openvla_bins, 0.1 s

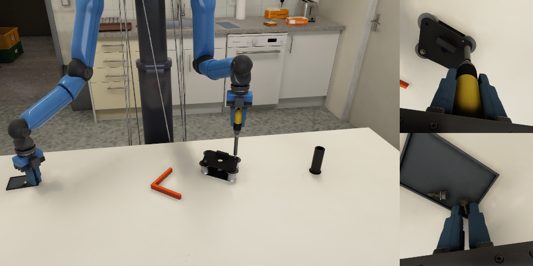R -636 182 1260, 0 87 49, 54 -41 73, 13. L 146 -40 1261, -2 91 42, 99 6 -8, 31. Base. Camera 802, 1 -87 -49

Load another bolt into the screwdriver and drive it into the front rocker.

128 129 129 128 128 128 35 128 128 128 128 128 128 0 128 128 128
